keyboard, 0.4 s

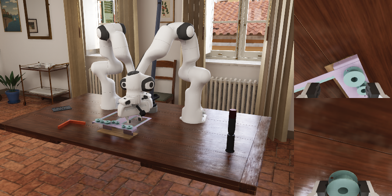R -66 620 1858, 0 100 0, -97 0 22, 40. L -81 544 1483, 0 100 0, -83 -1 -55, 62. Camera 669, 0 27 96, 100 1 0

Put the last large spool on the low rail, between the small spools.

R> a24 r42 s68 e30 x4 L> d81 r26 s25 e15 x1
